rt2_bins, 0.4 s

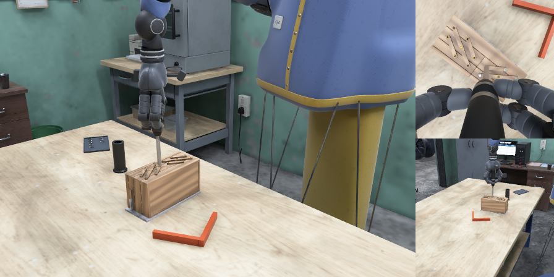R 649 130 232, 0 -1 -100, 51 86 -1, 16, tips 0 -24 158, 15 18 159, -15 11 159. Base. Camera 939 1100 593, -39 -85 -37, -91 41 0

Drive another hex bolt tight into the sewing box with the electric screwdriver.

0 128 128 127 128 128 128 253 128 128 128 128 128 128 128 128 128 128 128 128
